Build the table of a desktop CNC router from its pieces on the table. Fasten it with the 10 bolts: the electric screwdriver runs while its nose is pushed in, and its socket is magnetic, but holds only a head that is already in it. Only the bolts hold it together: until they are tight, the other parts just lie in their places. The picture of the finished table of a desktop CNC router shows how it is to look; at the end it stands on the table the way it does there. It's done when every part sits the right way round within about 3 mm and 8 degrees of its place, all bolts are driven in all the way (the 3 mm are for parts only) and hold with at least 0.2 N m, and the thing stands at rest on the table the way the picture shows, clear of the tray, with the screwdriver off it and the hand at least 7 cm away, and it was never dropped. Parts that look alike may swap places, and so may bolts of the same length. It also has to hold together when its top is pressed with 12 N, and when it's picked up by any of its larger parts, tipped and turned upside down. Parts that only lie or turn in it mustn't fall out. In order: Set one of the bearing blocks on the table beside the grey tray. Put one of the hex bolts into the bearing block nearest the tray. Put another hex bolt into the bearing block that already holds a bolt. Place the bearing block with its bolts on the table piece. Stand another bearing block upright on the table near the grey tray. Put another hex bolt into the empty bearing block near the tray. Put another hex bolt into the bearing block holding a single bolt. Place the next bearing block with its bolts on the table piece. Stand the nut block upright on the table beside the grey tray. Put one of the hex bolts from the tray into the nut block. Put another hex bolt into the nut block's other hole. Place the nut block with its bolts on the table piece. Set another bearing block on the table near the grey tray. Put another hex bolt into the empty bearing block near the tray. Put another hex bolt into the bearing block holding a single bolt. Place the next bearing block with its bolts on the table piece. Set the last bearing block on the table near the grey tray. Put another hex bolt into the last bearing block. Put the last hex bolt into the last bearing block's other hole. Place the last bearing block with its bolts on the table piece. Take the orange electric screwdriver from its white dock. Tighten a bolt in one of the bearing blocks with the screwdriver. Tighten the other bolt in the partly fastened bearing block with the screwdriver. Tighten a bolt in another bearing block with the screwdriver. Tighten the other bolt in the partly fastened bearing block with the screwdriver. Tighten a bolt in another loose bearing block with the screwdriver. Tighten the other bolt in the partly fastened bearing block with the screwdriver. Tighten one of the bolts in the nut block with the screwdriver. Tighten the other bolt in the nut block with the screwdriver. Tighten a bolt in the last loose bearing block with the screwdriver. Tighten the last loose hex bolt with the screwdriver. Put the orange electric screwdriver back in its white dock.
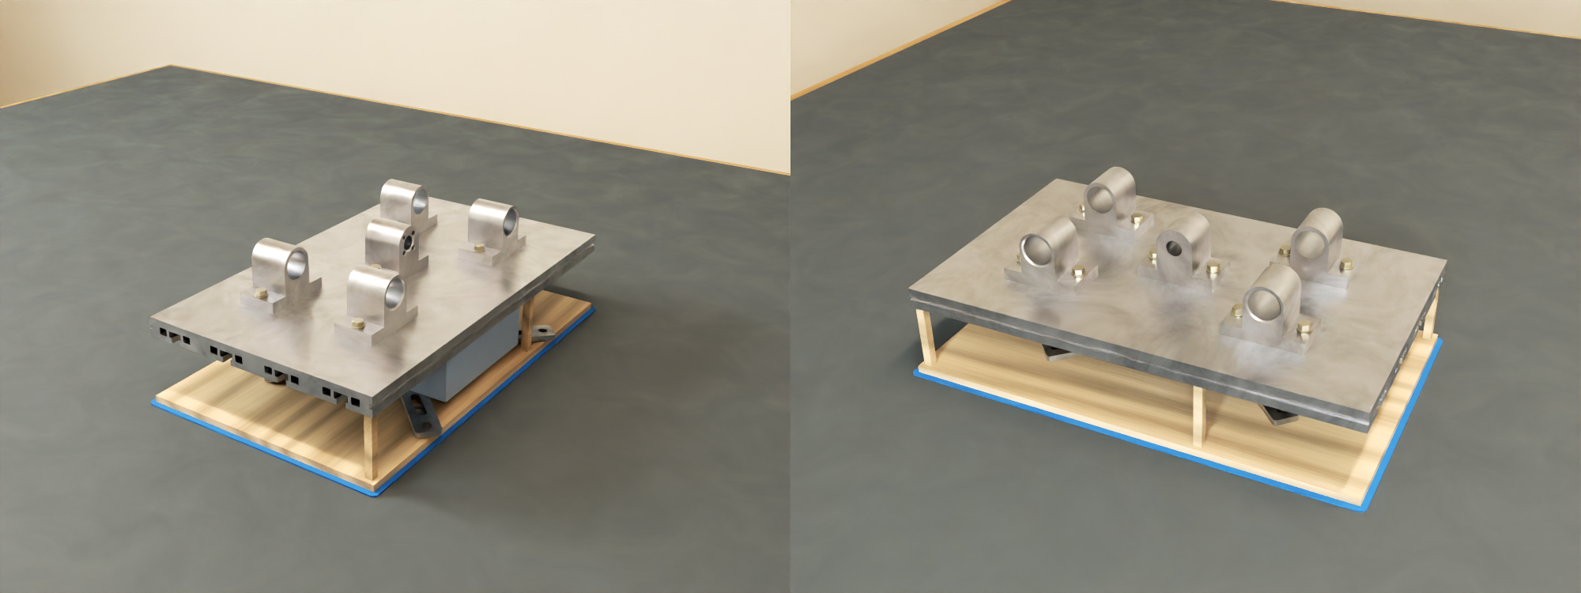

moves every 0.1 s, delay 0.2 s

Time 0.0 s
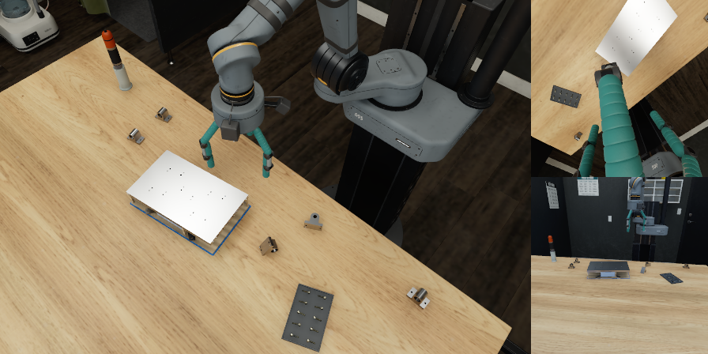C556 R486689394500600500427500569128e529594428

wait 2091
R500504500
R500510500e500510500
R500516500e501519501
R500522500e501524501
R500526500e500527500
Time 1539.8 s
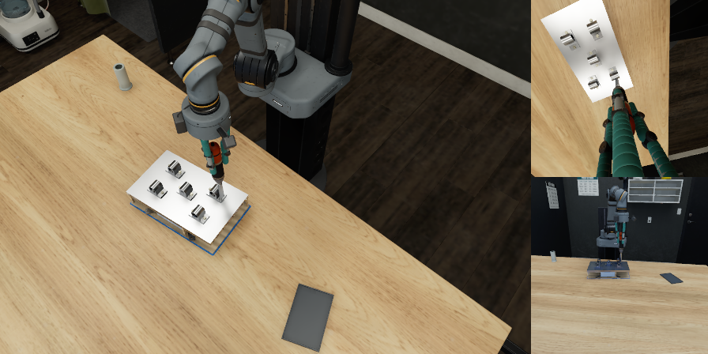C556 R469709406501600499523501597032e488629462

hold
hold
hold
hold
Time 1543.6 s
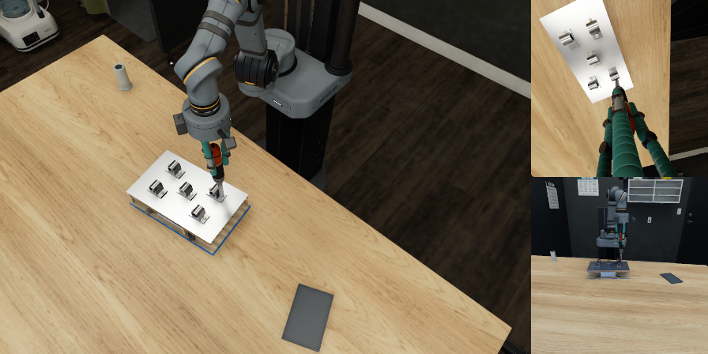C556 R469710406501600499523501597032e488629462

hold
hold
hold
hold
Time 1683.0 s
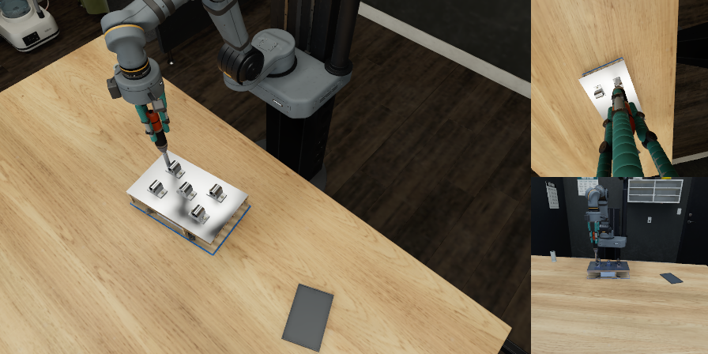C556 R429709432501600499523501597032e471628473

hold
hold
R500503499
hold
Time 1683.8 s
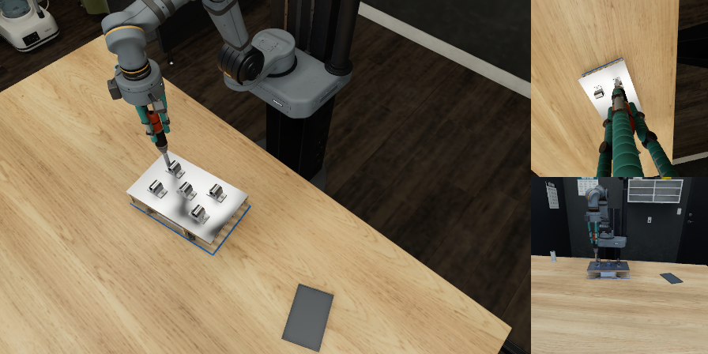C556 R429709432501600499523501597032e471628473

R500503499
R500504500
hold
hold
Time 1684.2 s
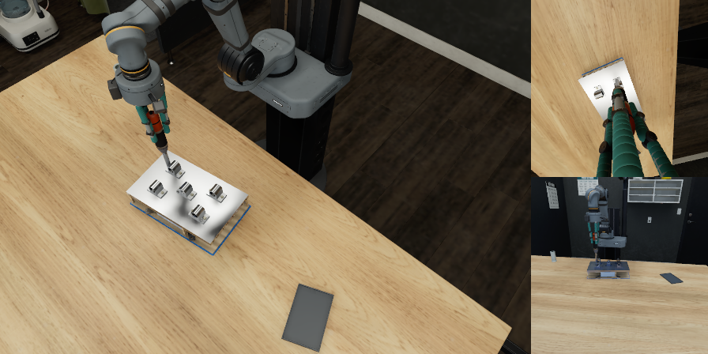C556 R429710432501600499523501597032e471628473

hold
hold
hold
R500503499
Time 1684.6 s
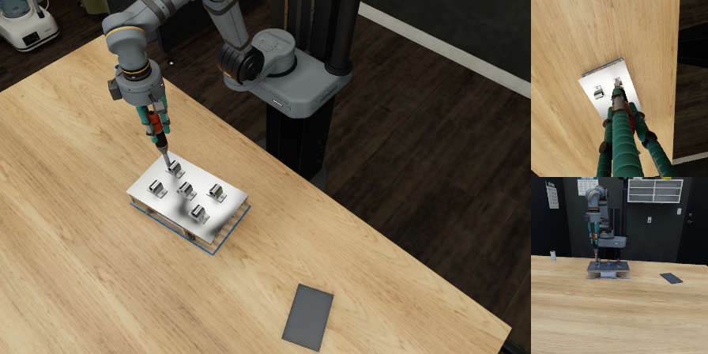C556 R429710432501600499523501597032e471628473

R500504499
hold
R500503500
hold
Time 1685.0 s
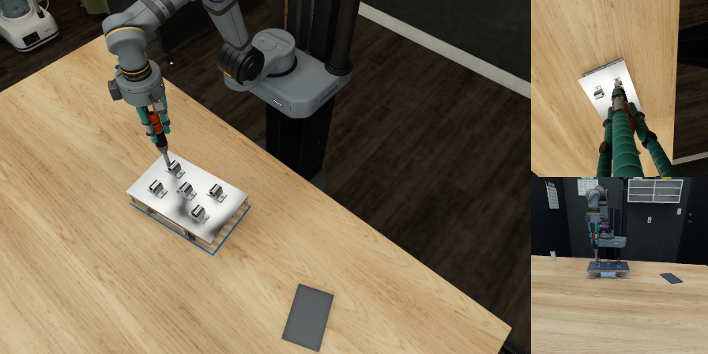C556 R429710432501600499523501597032e471628473

R500503500
hold
R500504500
hold
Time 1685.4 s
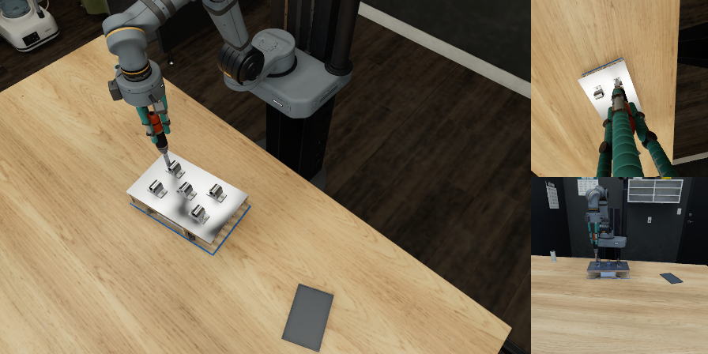C556 R429710432501600499523501597032e471628473

hold
hold
hold
hold
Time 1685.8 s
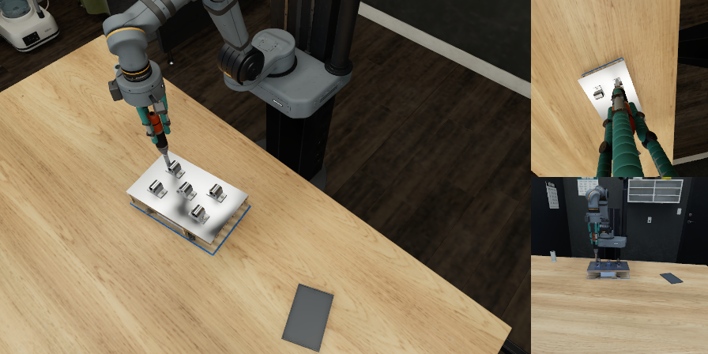C556 R429710432501600499523501597032e471628473

R500504500
hold
hold
hold
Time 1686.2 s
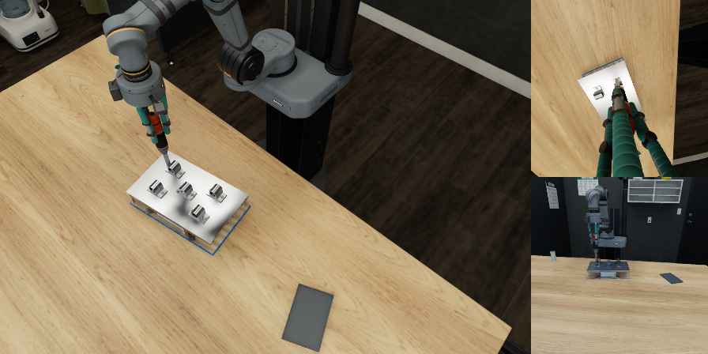C556 R429711432501600499523501597032e471628473

hold
hold
R500504499
hold
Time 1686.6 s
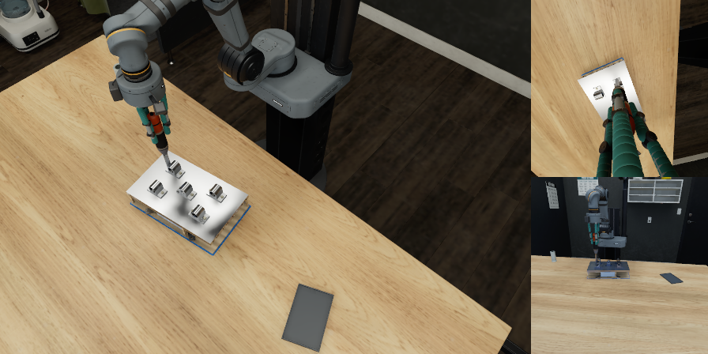C556 R429711432501600499523501597032e471628473

hold
hold
hold
hold
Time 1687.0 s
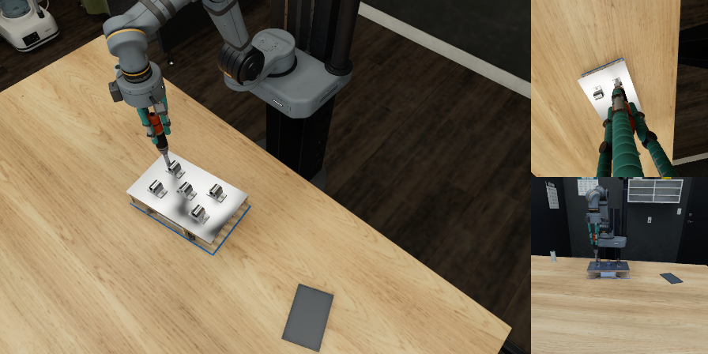C556 R429711432501600499522501597032e471628473

hold
hold
hold
hold
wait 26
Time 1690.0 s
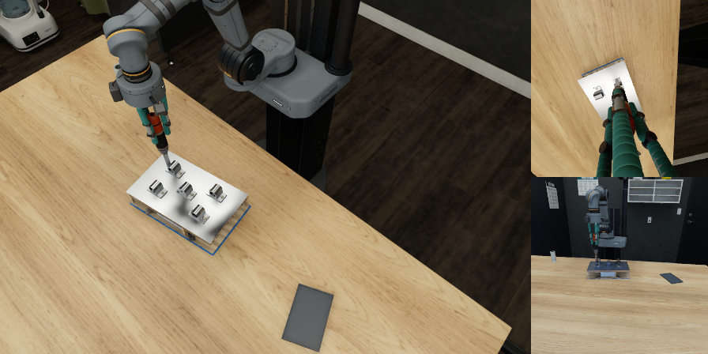C556 R429711432501600499523501597032e471628473

hold
hold
hold
hold
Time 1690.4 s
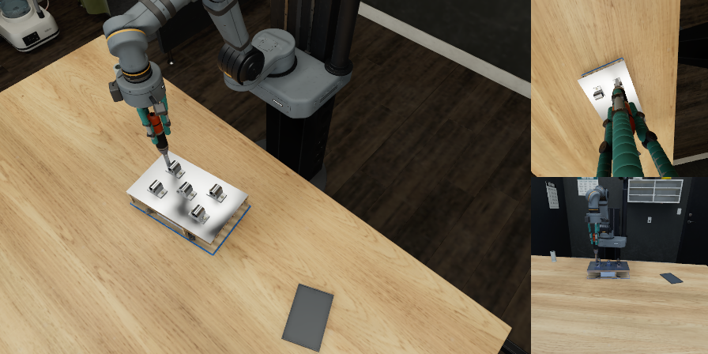C556 R429711432501600499523501597032e471628473

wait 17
R500502500
R500498500
R500495500
R500494500
R500490500
R500486500
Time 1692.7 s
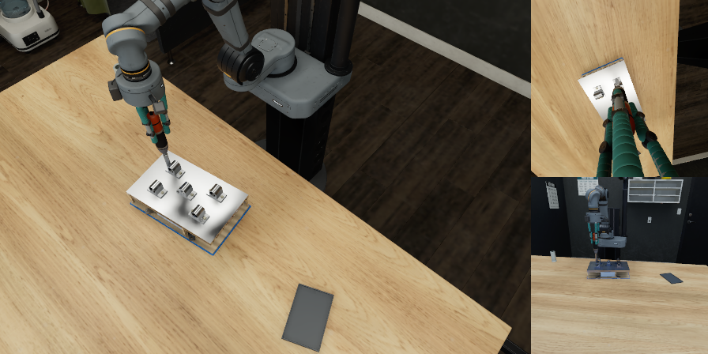C556 R429710432502600499523501597032e471628473

R500487500
R499491500
R499491501
R499487503
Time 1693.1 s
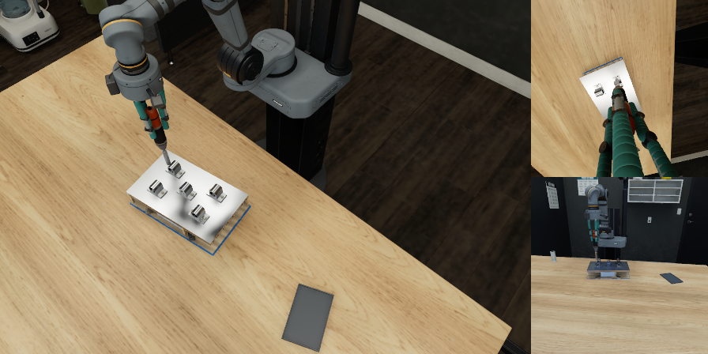C556 R429705432502600499523501597032e471628474

R494485512
R486488527
R479493540
R475497545
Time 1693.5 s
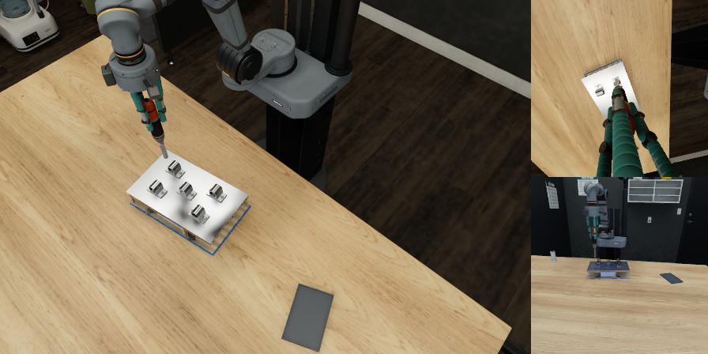C556 R426700438501600499523501597032e470628477

R474498546
R473498546
R473498547
R474498547
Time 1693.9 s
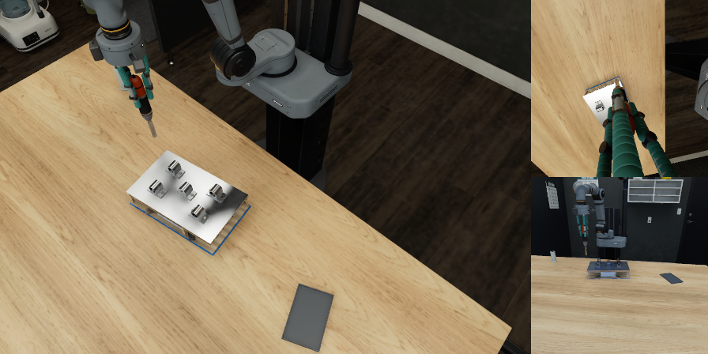C556 R415699458502600498523501597032e466627487

R476497546
R477497545500500501500
R477498544
R477498544
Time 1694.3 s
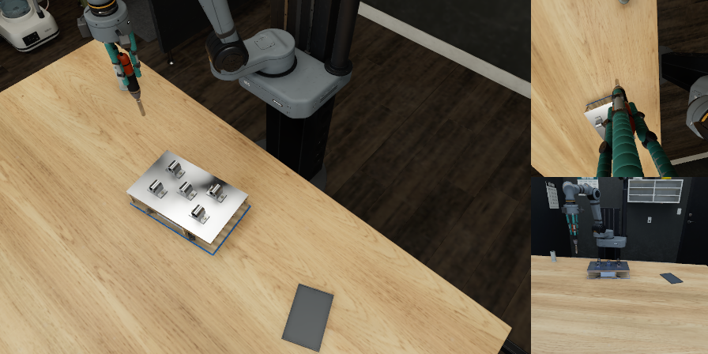C556 R404698479502600498523502597032e461627495

R476497545
R475497546
R475497546
R476497544
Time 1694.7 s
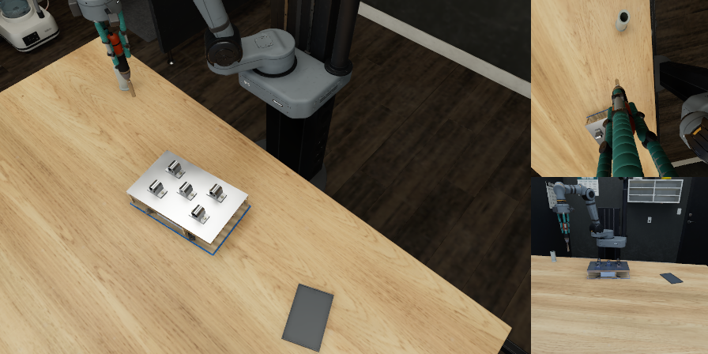C556 R394697499501600498523502597032e452629504

R477498544
R477498544
R476497545
R476498545
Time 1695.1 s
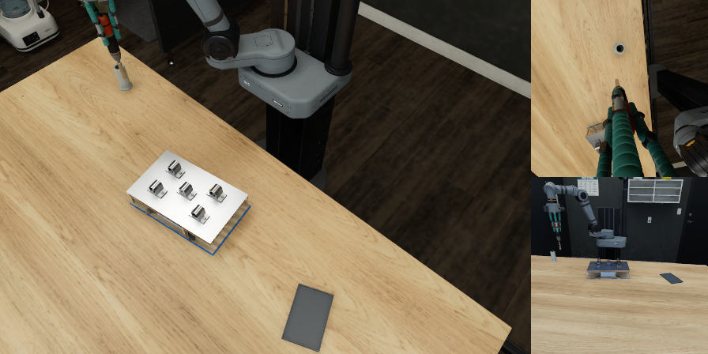C556 R384696518502600498523502597032e441632514

R480502539
R487506526
R493507513
R498505503
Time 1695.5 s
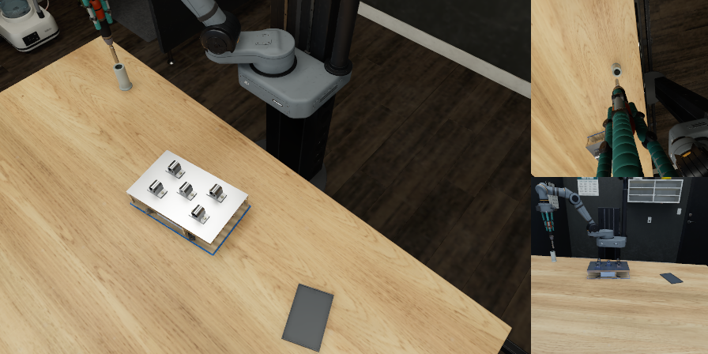C556 R376697534502600498523502597032e432636523

R500503499
hold
hold
hold
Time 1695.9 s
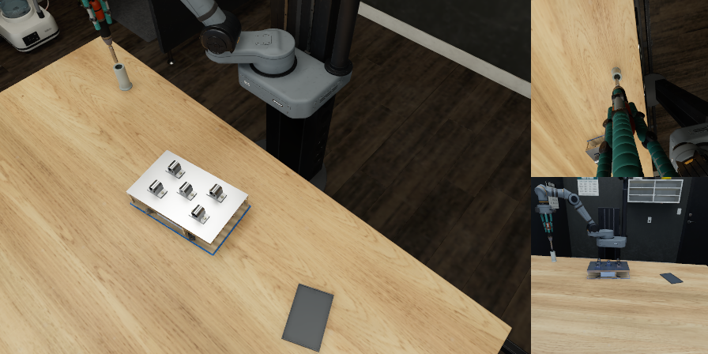C556 R375700536501600498523501597032e431637525

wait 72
R501500501
R501502503
R500503505
R500505504
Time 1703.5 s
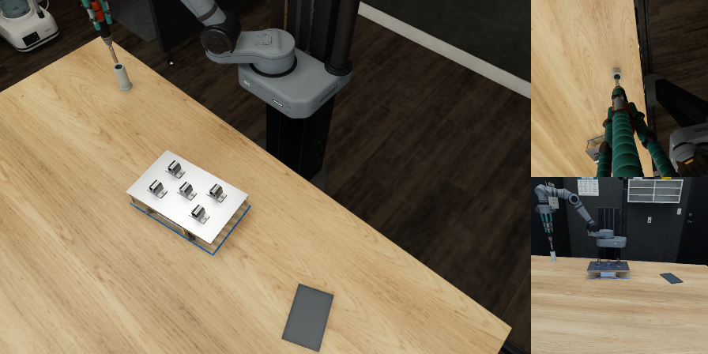C556 R375700536501600498523502597032e431637525

R500509502
R500513500
R500517500
R501519501
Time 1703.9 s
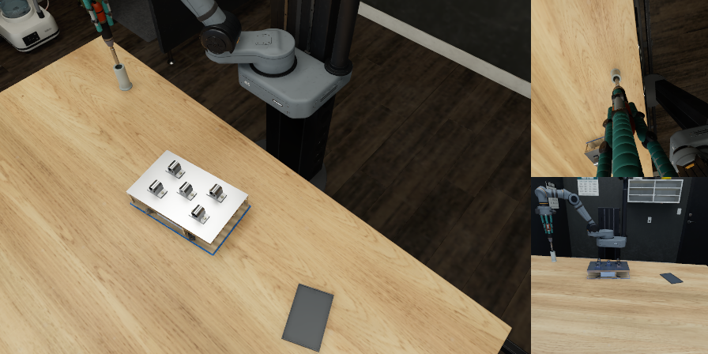C556 R375704538501600498523502597032e431637525

R501520501
R501521499
R500521499
R500519500
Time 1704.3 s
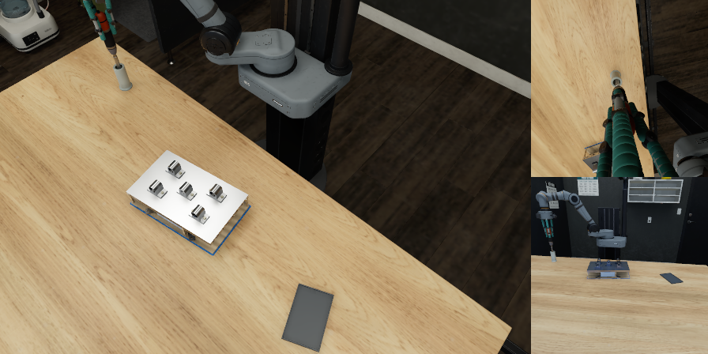C556 R375713538501600498523502597032e431637524

R500516501
R501512501
R501509500
hold
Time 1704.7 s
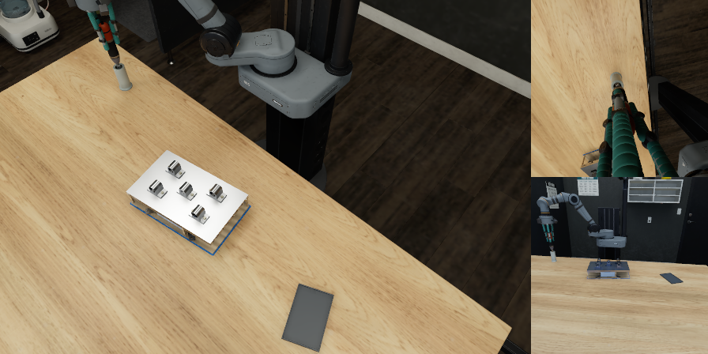C556 R375721538501600498523502597032e430638524

R500500500
hold
hold
hold
hold
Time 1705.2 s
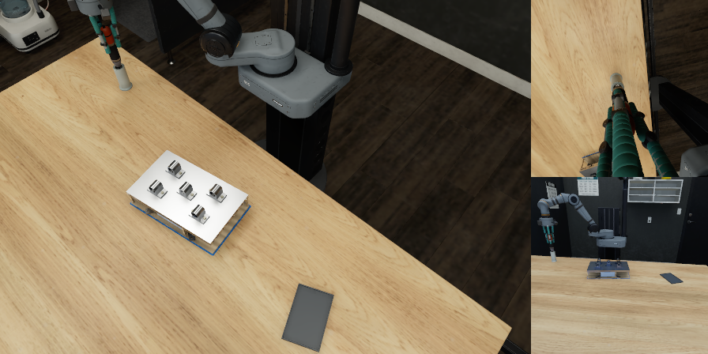C556 R375724538501600498523502597032e430638524

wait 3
R500501500
R500504500
R500505500
R500504500
R501504500
R501504500
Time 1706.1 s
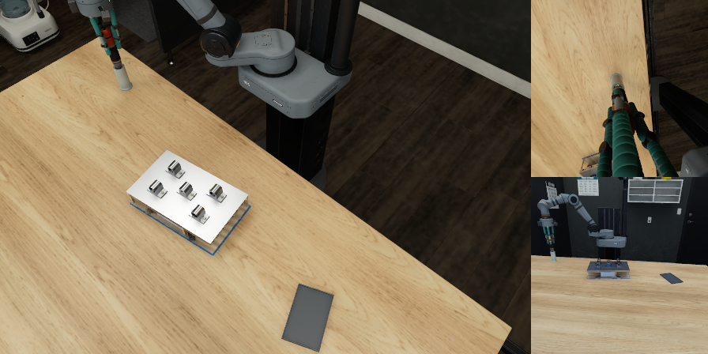C556 R375725538501600498523502597032e430639524

R500503500
R500502501
R500499500
R500499501
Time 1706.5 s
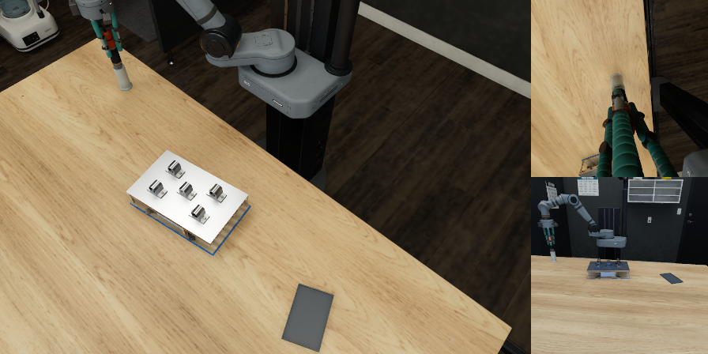C556 R375727537501600498523502597032e429639524

hold
hold
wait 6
R500499501500500500519
R500500501
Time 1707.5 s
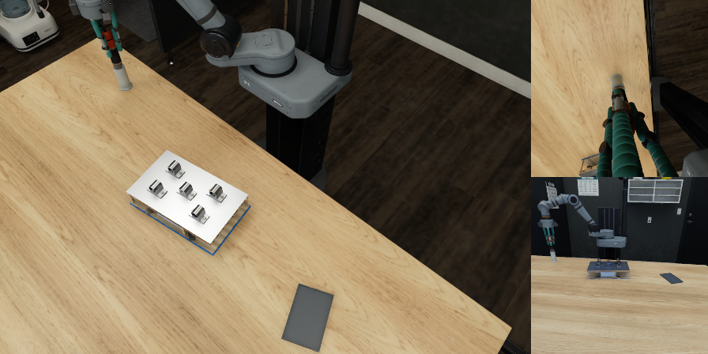C556 R375727538501600498523502597032e429639524

hold
hold
R500500499501500500506
R501495500
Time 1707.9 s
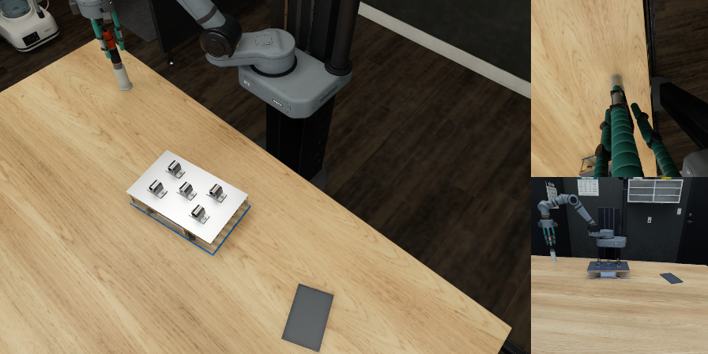C556 R375727538501600497523502597052e429639524

R501488500
R500478500
R500467499
R500460499
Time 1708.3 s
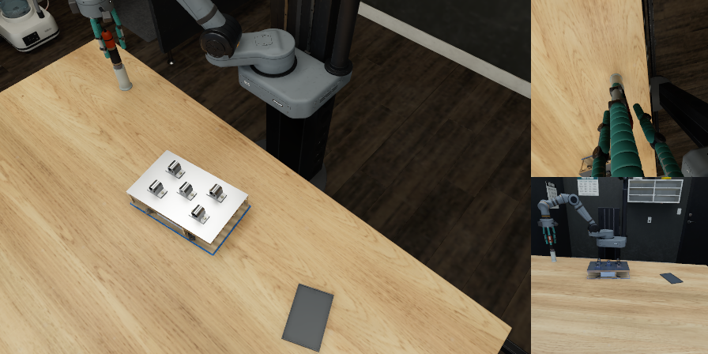C556 R375723538501600498523501597058e431638523

R499459499
R499462500
R499467500
R500474500
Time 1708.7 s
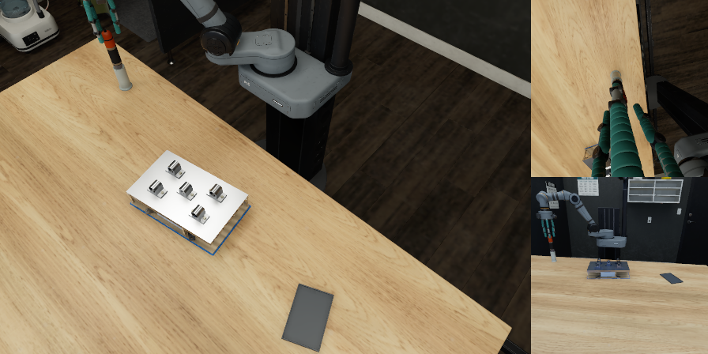C556 R375706537500600499523501597058e431637525

R500482500
R500490500
hold
R500500500
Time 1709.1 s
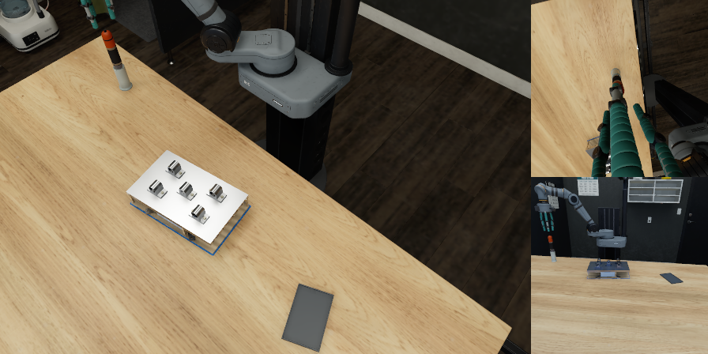C556 R375696537501600498523501597058e430638526

hold
hold
hold
hold
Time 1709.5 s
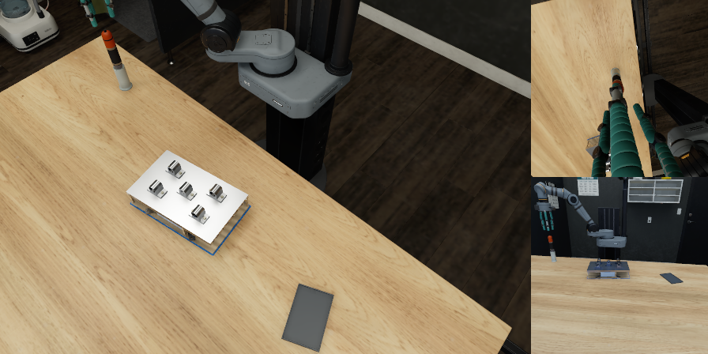C556 R375695537501600498523501597058e429638527

hold
hold
hold
hold
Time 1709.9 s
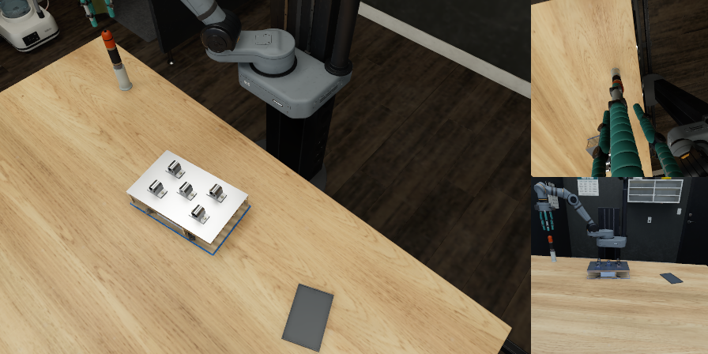C556 R375695537501600498523501597058e429638527

hold
hold
hold
hold
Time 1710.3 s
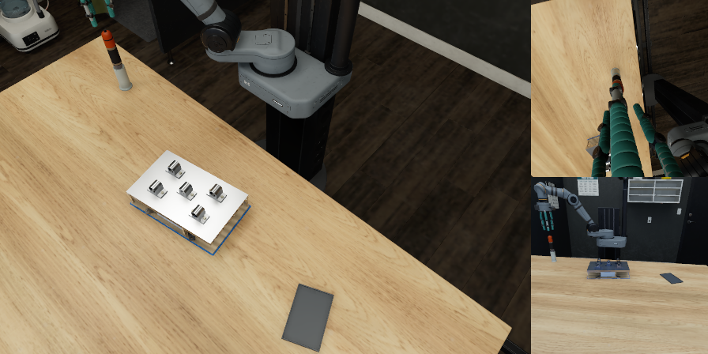C556 R375695537501600498523501597058e429638527

done
